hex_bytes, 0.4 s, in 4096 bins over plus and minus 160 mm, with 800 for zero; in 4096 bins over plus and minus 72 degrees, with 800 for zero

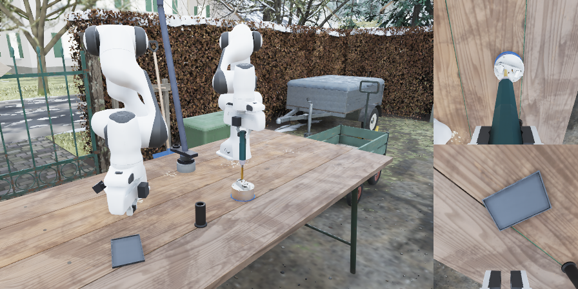R -254 455 819, 0 100 1, 11 -1 99, 9. L 108 349 1249, 0 100 0, 69 0 -72, 28. Camera 1387, 0 30 95, 100 0 0

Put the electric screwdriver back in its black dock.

9236CC812800800800E1271583264E7FC7FC7D0FF4
